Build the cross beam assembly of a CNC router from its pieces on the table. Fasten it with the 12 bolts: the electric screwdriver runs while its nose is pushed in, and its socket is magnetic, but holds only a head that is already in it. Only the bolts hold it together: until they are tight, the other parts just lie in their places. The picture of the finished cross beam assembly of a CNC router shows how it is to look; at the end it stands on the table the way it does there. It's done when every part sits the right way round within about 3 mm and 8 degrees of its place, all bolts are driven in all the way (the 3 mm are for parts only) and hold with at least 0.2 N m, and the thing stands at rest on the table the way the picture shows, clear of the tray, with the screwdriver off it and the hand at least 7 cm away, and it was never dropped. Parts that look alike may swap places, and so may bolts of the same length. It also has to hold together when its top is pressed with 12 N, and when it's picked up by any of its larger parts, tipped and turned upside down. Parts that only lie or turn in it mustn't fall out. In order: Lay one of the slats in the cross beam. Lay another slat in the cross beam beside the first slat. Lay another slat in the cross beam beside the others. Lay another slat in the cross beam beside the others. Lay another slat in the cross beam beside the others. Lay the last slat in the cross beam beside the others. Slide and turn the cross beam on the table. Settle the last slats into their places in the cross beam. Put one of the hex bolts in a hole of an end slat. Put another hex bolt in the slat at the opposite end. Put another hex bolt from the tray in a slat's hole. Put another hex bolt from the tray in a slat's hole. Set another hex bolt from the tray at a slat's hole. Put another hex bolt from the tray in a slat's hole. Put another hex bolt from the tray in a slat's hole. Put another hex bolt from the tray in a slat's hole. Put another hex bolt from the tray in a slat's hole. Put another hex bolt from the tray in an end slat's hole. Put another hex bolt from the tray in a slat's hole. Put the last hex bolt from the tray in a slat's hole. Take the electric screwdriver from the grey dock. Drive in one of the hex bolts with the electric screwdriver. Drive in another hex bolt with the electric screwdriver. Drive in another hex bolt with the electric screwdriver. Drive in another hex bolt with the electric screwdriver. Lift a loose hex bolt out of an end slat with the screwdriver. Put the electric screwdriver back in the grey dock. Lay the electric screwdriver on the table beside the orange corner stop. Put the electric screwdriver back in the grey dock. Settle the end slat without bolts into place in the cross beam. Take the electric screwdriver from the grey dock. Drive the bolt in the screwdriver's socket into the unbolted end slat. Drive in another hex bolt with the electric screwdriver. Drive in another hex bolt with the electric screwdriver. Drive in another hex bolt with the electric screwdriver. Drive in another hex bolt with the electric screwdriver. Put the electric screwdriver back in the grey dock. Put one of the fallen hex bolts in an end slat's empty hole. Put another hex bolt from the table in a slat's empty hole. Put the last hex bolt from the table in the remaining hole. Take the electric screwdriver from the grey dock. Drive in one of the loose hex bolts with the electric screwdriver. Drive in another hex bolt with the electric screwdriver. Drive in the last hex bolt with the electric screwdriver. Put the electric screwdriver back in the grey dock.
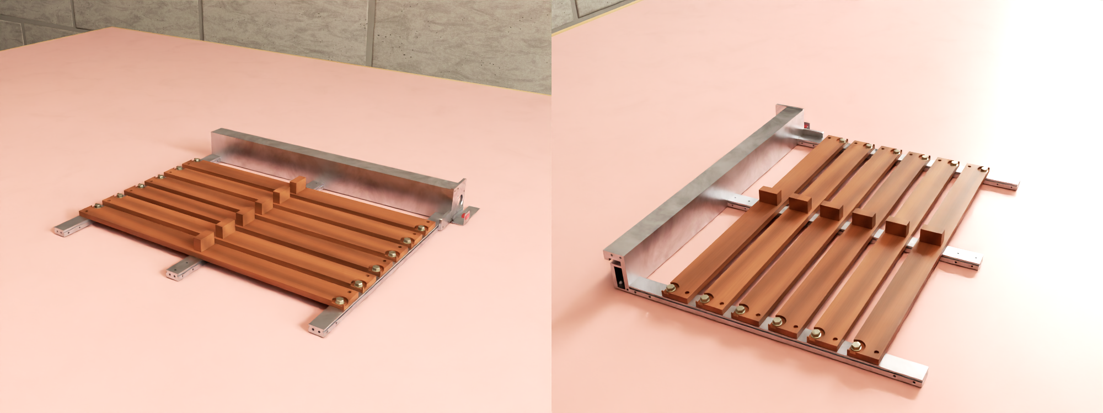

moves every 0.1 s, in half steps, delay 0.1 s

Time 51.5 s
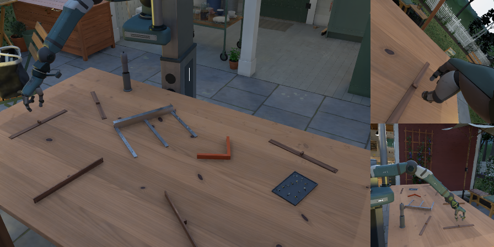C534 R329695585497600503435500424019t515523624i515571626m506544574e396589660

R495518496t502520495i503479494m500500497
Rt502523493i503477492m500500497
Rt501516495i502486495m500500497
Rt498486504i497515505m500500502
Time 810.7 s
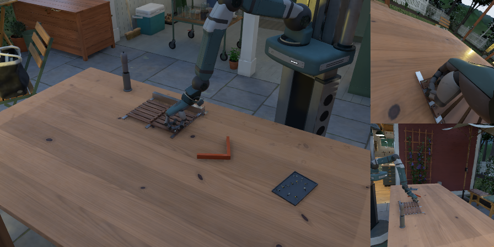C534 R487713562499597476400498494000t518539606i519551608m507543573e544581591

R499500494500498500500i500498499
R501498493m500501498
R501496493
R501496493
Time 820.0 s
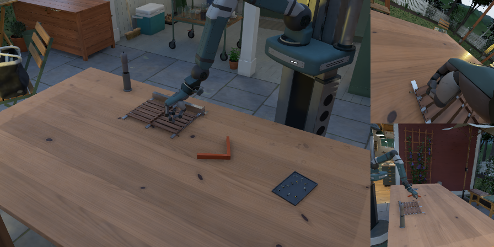C534 R486701562499597476400498494000t519544594i518549621m507543571e548570592

Ri500500501m499500502
Rt501500497i500497499
hold
hold
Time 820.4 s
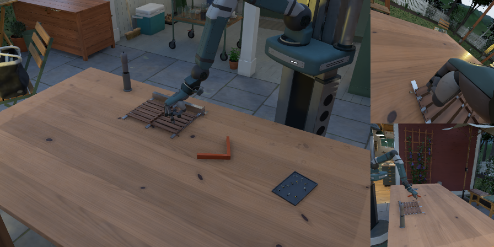C534 R486701562499597476400498494000t521544582i517548625m506543574e548570592

hold
hold
R505498497504494503500
R513496491509484509500
R518496488514476513500
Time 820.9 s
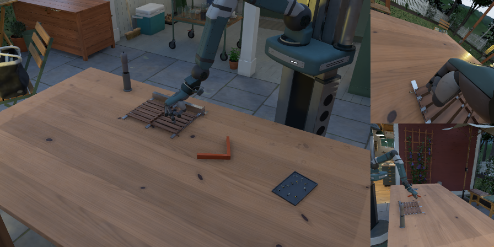C534 R487701562499597477400497492000t521544581i517546624m506543574e548570592

R519498490517474514500
R518500491517474514500
R518502488517474514500
R517508489514478513500
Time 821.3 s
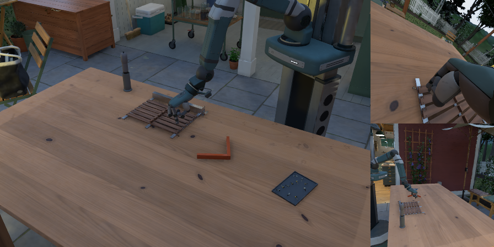C534 R490700560492599487404489473000t521544581i517546624m506543574e549569590

R514514492509484509500
R509514495505492504500
hold
hold
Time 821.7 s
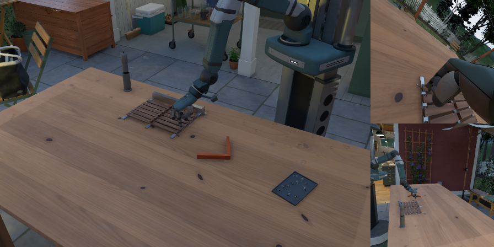C534 R493702559486599494409485460000t521544581i517546624m506543574e549571588

hold
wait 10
R500502500
R500512500
R501526497500498500500
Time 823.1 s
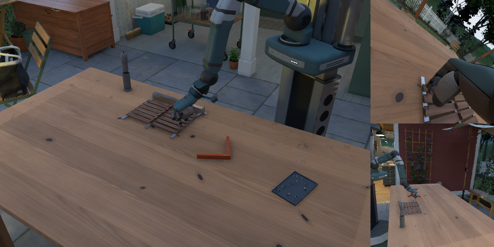C534 R493703559486599493409485460000t521544581i517546624m506543574e549571588

R501532497
R499530498
R500526500500500500500
R501520502
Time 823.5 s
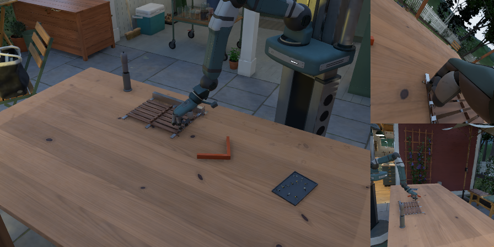C534 R493710558487599494410485460000t521544581i517546624m506543574e547576587

R498512496
R495506491500498500500
R493502490
R493498490
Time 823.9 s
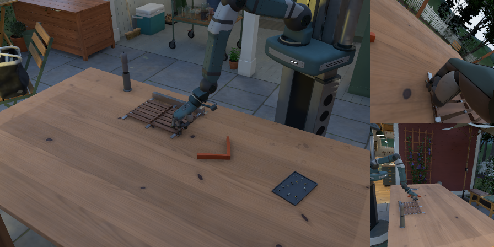C534 R493712557487599494410485459000t521544581i517546624m506543574e546579586

R493498490500498500500
R492500489
R492500489
R492498489500498500500
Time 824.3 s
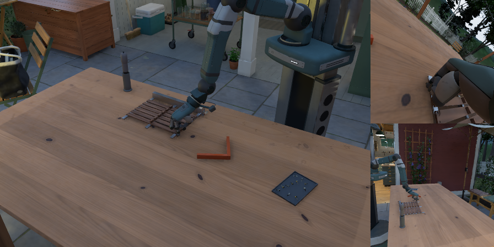C534 R491712555487599494410485458000t521544581i517546624m506543574e547580585

R493498490
R492500489
R493500488
R493500488500498500500
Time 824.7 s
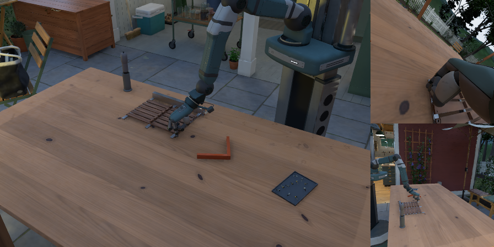C534 R489712552487599494411485457000t521544580i517546624m506543574e547581584

R493500488
R494500489
R494500489
R493500490500498500500
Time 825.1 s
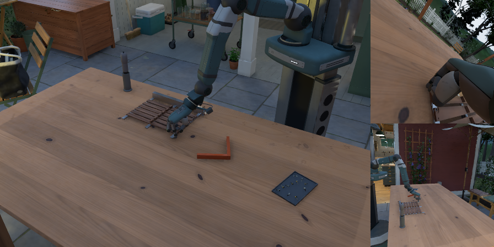C534 R488712550487599493411485456000t521544580i518546624m506543574e547581583

R492500489
R492502489
R493502490
R493502492
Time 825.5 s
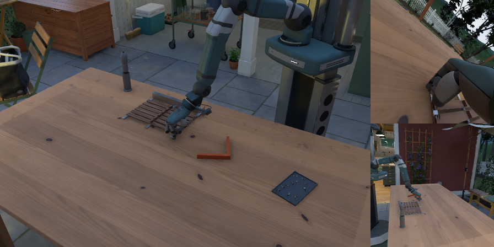C534 R486712547487599493412485456000t521544580i518545624m506543574e547582582

R493502490500498500500i499504501
R493500490i500502501
R498492496
R502482504
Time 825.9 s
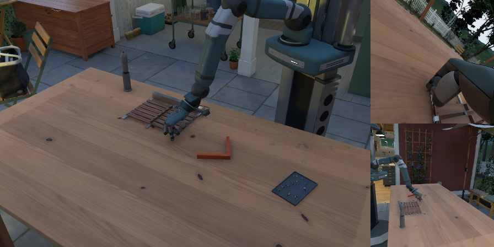C534 R485712546487599493412486455000t521544580i517547624m506543574e547583582

R501466502
R498452496
R497462495
hold
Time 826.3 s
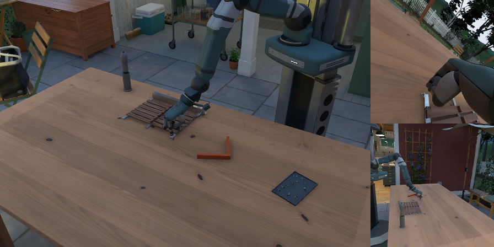C534 R485703546487599493412485455000t521544580i518548625m506543574e549576583

R500498500500500500500
hold
R500500500
hold
hold
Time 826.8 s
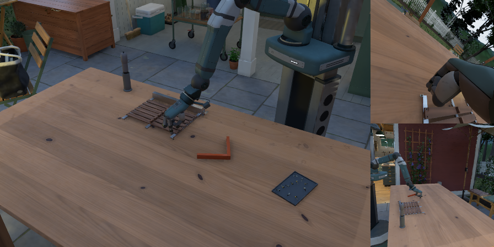C534 R485703545487599493412485455000t521544580i518548625m506543574e549576583

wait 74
R500492500
R498482501
R498484501
hold
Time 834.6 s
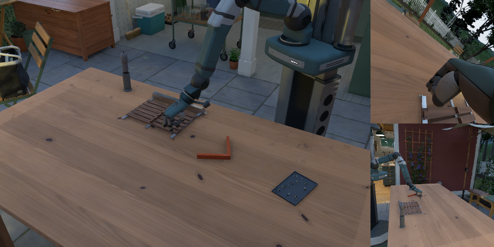C534 R484701546487599493412485455000t521544580i518548625m506543574e550574583

hold
hold
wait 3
R502498504
R504490512500502500500
